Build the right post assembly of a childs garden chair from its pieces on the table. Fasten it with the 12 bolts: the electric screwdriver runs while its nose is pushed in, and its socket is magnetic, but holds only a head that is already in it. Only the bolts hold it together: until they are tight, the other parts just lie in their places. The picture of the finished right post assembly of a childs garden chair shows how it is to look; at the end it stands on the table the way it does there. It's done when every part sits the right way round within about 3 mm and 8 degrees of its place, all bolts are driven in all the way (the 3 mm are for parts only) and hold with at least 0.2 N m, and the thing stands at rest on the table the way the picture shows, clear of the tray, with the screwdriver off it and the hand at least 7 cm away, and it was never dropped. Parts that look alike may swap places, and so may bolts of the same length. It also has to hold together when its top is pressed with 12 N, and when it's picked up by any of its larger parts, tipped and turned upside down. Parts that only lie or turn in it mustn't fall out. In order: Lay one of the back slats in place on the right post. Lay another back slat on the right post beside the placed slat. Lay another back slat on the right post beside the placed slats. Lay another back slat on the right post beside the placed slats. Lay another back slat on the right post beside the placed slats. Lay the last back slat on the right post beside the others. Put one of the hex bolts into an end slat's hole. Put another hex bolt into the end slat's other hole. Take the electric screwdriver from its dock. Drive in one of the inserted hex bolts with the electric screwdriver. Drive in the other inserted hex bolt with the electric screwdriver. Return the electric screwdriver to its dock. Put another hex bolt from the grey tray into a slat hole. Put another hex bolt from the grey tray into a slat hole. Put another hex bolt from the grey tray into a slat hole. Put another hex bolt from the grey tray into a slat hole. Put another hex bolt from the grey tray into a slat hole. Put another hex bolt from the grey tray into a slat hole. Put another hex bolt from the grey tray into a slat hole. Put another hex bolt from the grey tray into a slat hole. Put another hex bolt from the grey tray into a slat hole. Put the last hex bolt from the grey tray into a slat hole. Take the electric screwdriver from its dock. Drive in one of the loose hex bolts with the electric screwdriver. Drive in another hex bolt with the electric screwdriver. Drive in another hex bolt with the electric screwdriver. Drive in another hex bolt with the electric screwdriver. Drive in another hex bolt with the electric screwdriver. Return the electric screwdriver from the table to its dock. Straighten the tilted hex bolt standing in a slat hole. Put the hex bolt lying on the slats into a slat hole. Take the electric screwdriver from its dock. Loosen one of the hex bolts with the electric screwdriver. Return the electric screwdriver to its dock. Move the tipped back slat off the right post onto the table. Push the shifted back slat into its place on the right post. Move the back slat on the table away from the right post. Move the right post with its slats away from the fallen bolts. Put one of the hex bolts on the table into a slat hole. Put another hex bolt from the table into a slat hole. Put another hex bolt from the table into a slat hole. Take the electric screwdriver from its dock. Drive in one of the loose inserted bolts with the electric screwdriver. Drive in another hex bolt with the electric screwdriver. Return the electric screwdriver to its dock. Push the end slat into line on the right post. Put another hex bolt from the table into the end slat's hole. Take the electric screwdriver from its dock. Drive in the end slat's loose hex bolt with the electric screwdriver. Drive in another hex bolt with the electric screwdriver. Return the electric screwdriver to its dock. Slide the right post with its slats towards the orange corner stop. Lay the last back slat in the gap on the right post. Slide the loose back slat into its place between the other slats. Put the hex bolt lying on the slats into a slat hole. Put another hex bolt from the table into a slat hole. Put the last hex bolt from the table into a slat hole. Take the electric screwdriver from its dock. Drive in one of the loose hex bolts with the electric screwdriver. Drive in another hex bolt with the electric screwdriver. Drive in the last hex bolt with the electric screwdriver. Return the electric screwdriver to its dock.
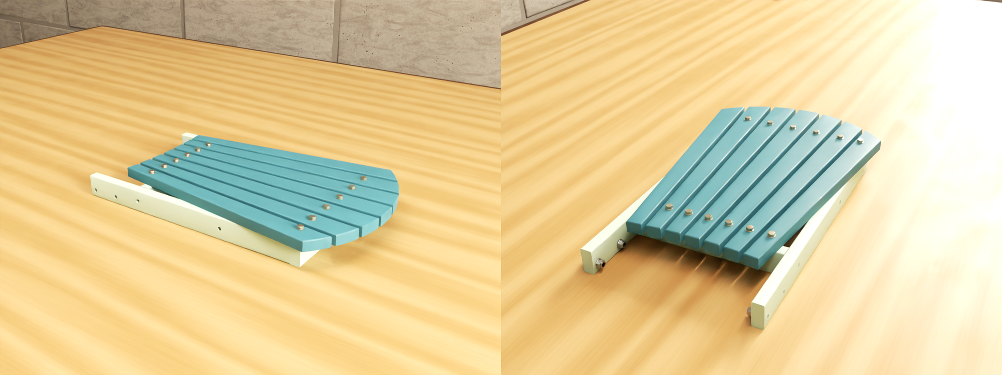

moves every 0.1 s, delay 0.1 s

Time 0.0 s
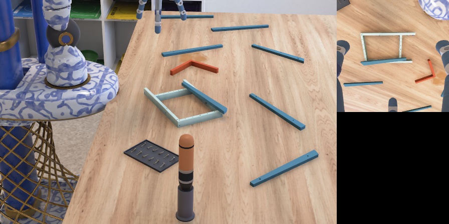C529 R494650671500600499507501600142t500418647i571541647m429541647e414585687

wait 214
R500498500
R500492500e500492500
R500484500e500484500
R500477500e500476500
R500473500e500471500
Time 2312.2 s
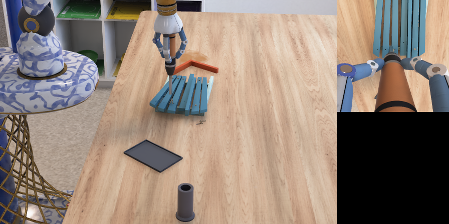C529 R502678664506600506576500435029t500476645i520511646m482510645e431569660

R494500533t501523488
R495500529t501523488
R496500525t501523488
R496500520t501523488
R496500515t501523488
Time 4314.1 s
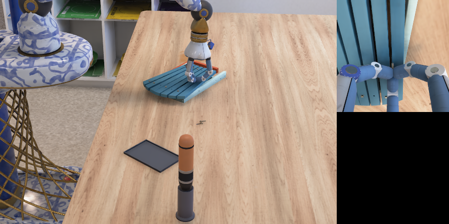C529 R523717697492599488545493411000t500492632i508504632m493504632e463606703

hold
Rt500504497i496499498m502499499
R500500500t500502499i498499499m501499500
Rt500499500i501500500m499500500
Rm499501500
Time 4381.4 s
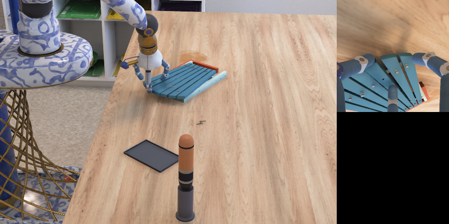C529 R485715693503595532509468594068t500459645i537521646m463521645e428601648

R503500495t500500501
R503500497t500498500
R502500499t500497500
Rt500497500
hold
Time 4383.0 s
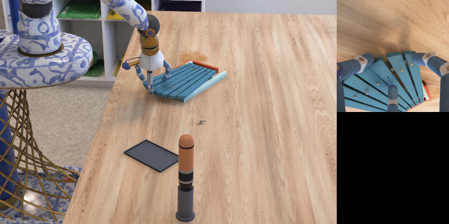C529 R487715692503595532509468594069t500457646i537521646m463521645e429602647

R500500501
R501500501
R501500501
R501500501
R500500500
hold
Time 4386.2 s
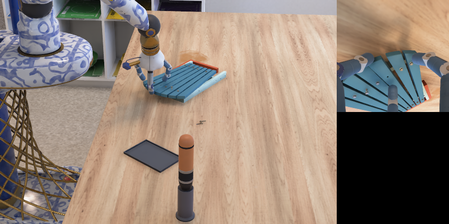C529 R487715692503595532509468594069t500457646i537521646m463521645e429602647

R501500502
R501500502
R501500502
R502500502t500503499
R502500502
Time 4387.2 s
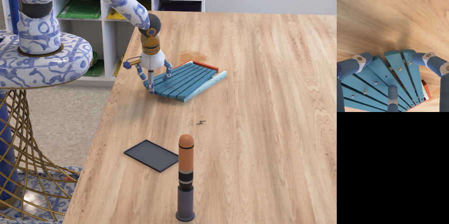C529 R487715693503595532509468594071t500455645i537521646m463521645e430601648

R501500502
hold
R501500502
R501500503
hold
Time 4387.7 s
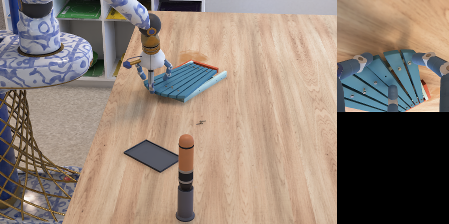C529 R487714694503595532509468594070t500456646i537521646m463521645e430601648

Rt500506499
R501500502
hold
hold
hold
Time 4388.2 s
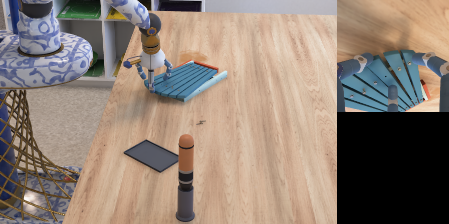C529 R488714694503595532510468594070t500456646i537521646m463521645e430601649

hold
Rt500506499e506491512
hold
hold
R501500501
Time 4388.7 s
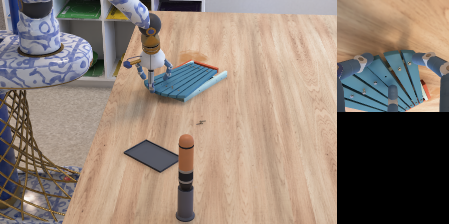C529 R488714694503595532510468594070t500456646i537521646m463521645e431599652

hold
hold
Rt500507499
hold
hold
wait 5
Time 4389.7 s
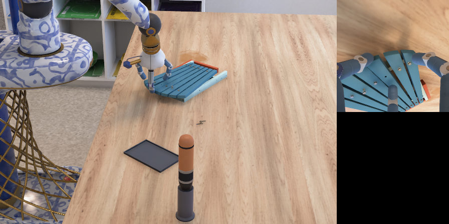C529 R488715694503595532510468594070t500457646i537521646m463521645e431599652

hold
hold
hold
hold
hold
hold
Rt500507499
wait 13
Rt500508498
hold
hold
Rt500507499
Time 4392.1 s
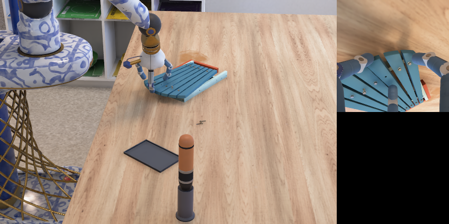C529 R487715694503595532510468594069t500457645i537521646m463521645e431599652

hold
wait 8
R502500503
Rt500506500
R502500503
R502500503
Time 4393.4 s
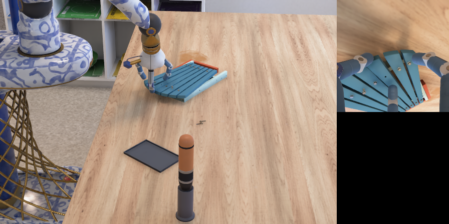C529 R488714694503595532510468594070t500456646i537521646m463521645e432599652

R502500503t500508499
hold
R503501504t500509498
hold
R502500503t500510498
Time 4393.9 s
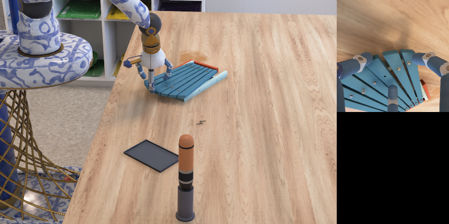C529 R488714695503595532510468594071t500455646i537521646m463521645e432599653

R502500503t500511498
hold
Rt500512498
R502500504
Rt500513498
hold
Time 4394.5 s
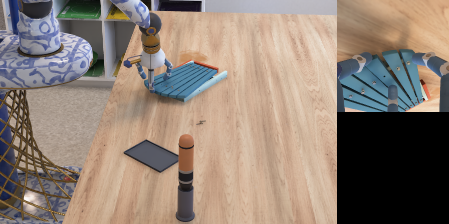C529 R488714695503595532510468594071t500455646i537521646m463521645e432598653

Rt500514498
R502501504
Rt500515498
R502500505
hold
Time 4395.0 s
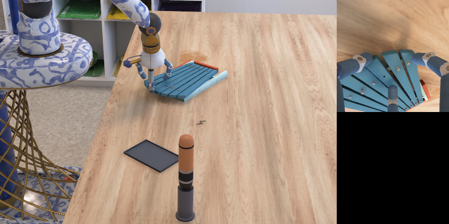C529 R487715695503595531510468594071t500455646i537521646m463521645e432598653

Rt500515497
Rt500516497
R502501504
Rt500517497
hold
Rt500517497
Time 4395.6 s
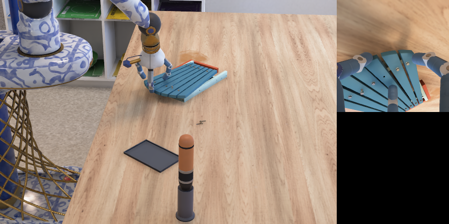C529 R487715695503595531510468594071t500456646i537521646m463521645e432598653

hold
Rt500517497e506495508
hold
Rt500517496
hold
hold
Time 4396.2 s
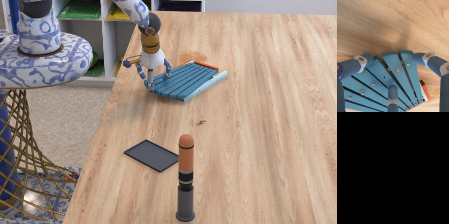C529 R487715695503595531510468594070t500457646i537521646m463521645e433596655

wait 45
R502500505
hold
hold
Rt500516496
R502500506
hold
hold
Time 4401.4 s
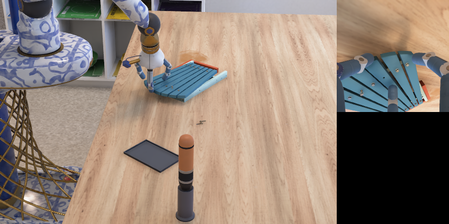C529 R487715695503595531510468594069t500458645i537521646m463521645e433596655

hold
hold
hold
hold
hold
hold
Rt500515497
hold
hold
hold
hold
hold
hold
hold
Rt500514497
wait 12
Rt500514498
hold
hold
hold
hold
hold
R502500505t500514497
hold
hold
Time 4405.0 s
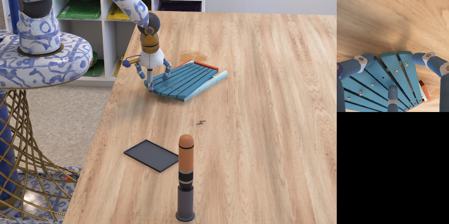C529 R486715696503595531510468594070t500457646i537521646m463521645e433596656

R502500505
Rt500515497
R502500505
R502500505
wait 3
Rt500515496
Re503500503
hold
hold
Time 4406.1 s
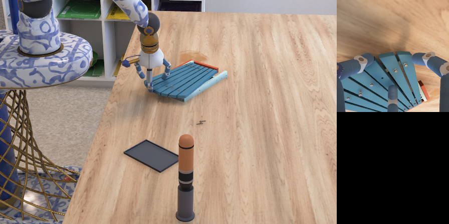C529 R486715696503595532510468594070t500457645i537521646m463521645e433596656

hold
hold
Rt500514497
hold
hold
hold
hold
hold
hold
Rt500514498
hold
hold
hold
hold
hold
hold
Rt500514497
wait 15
Rt500513497
hold
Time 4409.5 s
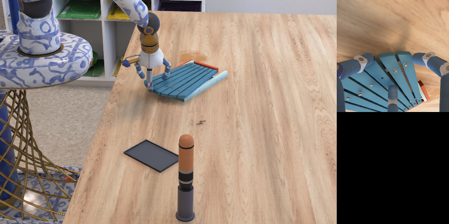C529 R486714696503595531510468594070t500457646i537521646m463521645e433595657

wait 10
Rt500514498
hold
hold
hold
hold
hold
hold
R502500503
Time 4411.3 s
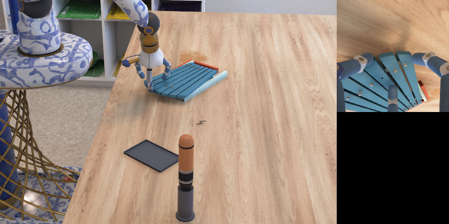C529 R486714696503595531510468594070t500457646i537521646m463521645e433595657

hold
R501500502t500513497
R501500502
R500500501
R499498501
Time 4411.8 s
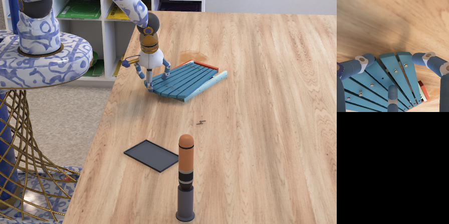C529 R486715695503595532510468594069t500459645i537521646m463521645e433595656

R499494501t500510498
R500489501t500503500i505503501m496503501
R501483500t500493502i509505501m491505501
R503477501500502501500t500497502i504502501m497502501
R505475501500506502500t500487501i505503500m495503500
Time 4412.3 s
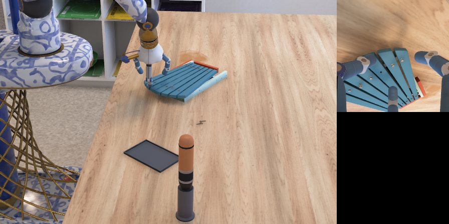C529 R486708696503595532511468594078t500459646i543525647m457525647e429591657

R508479502499513505500t500484500i507504500m493504500
R509487501498522508500t500485500
R509493502498528509500
R510495502498530509500
R510495502498531509500
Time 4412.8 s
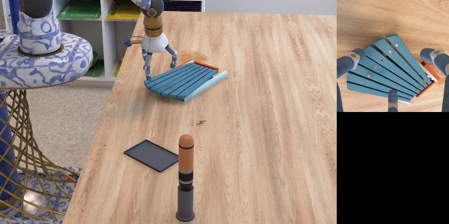C529 R491701696502596527550475583099t500442647i550529647m450529647e430585667

R510496502497531509500
R511496502497531509500
R511497502497531508500
R511497502497531507500
R510497502497531507500
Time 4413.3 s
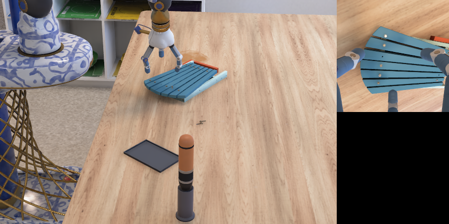C529 R496699697501598521590490543099t500442647i550529647m450529647e435583678

R511496502497532507500
R511497502496532506500
R511497502496532505500
R510497503496532505500
R510496502497531505500
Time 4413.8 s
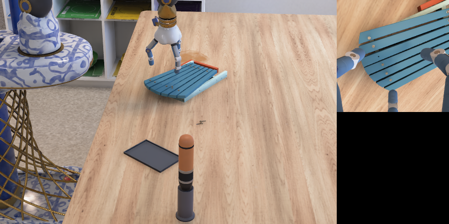C529 R502698699501599514599501487099t500442647i550529647m450529647e440582688

R510496502497531504500
R510497502496532503500
R510497502496532503500
R510497502496532503500
R510497502496532502500
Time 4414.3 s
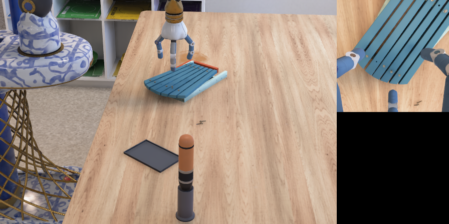C529 R507696699500600507576504435099t500442647i550529647m450529647e443583697

R510497503496532502500
R511496502496532501500
R509497501496526501500e505503510
R504499501498514500500
R501500499
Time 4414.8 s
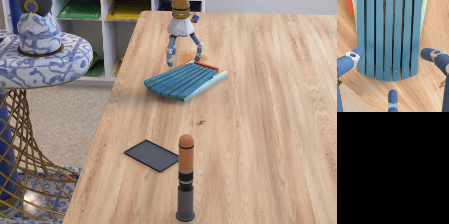C529 R511695701500600501538501407099t500442647i550529647m450529647e445584704

hold
R500499500
hold
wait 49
R501501497500501500500t500506500i496498500m504498500
R503503489500502500500
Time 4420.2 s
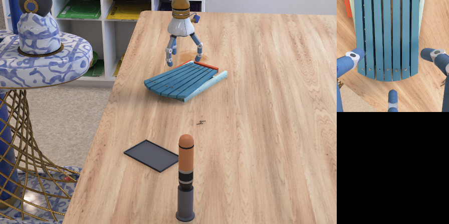C529 R511695700500600501537501407098t500443647i549528647m451528647e445584704

R505505479500504500500t500510500i492496500m508495500
R506506470500505500500t500499500i498499500m502499500
R507508464500506500500t500504500i491495500m509495500
R509509457500508500500t500515498i479488496m521488496
R510511453499509500500t500518497i478487495m521487495
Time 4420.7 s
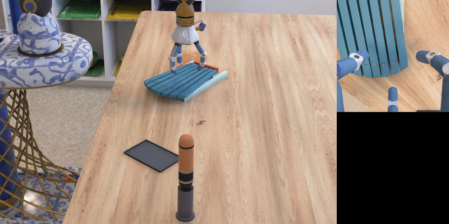C529 R515698684500600501528501404071t500454646i537521646m464521646e450589697

R510512450499509500500t500526493i471483489m529483489
R510512450500508500500t500515496i485491492m515491492
R510511451500508500500t500512495i488493491m512493491
R510512454499508500500t500509492i490494483m510494483
R509514458499508499500t500513481i490494483m511494483
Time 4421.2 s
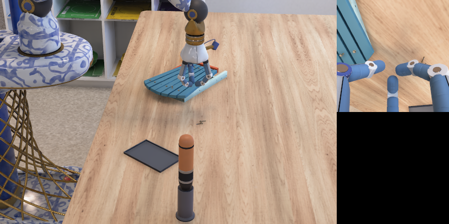C529 R522705659499600501513501401010t500481638i508505631m492505631e457602685

R508516463499507499500t500507486i497498492m503498492
R506518469t500503492i497500497m503500498
R505520476500502499500t500510499i488495496m511495497
R504521483
R502520489m512495495
